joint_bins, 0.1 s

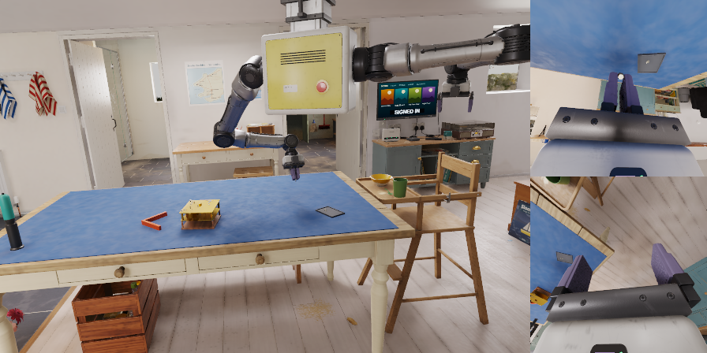R joints 73 102 -78 128 84 -77 37, 330 -499 453, 17 -3 -99, -17 -99 0, 94. L joints 22 43 -64 111 67 -81 90, 270 156 147, -39 -27 -88, 56 -83 0, 8. Torso joints 695. Base. Camera -1248 -350 587, 88 39 -26, 39 -92 -5

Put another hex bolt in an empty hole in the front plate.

128 128 128 128 128 128 128 255 128 128 128 128 128 128 128 0 128 130 123 140
